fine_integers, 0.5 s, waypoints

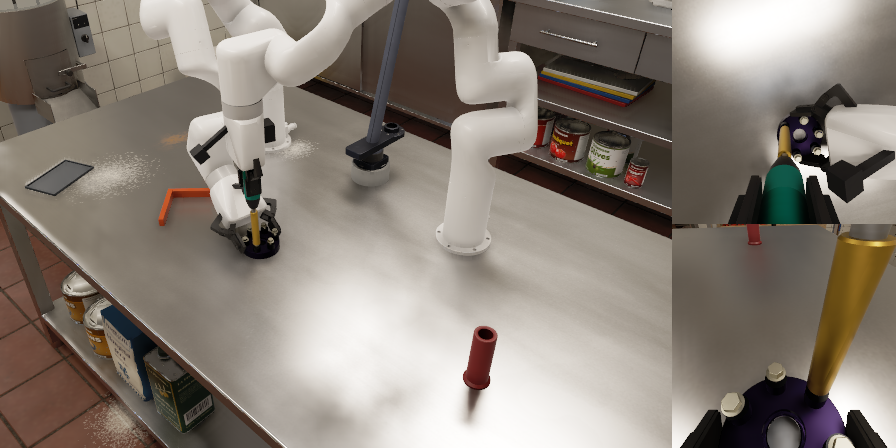R 395 10 22, 13 85 -51, 99 -15 0, 84. L 427 38 201, 0 0 -100, -34 -94 0, 32. Camera 1080 887 861, -59 -55 -59, -68 73 0
39515,969,2216,-17368,-14870,-9831,8353,42708,3841,20112,30920,-5397,-3,3220

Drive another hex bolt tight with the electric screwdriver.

39534,938,2310,-17361,-14866,-9853,7955,42585,3886,19332,30921,-5397,-6,0
